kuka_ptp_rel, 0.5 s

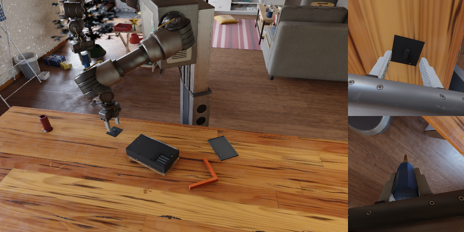R joints 111 37 -124 119 -63 5 -122, 460 -271 261, -1 0 -100, 94 34 -1, 34. L joints 73 10 -117 102 -64 -22 -46, 389 91 43, 0 0 -100, -73 -68 0, 58. Torso joints 826. Base. Camera 388 1143 892, -24 -75 -62, -95 32 -2

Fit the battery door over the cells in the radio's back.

R: GRIP(0.0)
L: PTP_REL {A1 -2.69, A2 -0.39, A3 -1.18, A4 -3.94, A5 2.59, A6 -1.02, A7 -3.96}
L: GRIP(25.7)
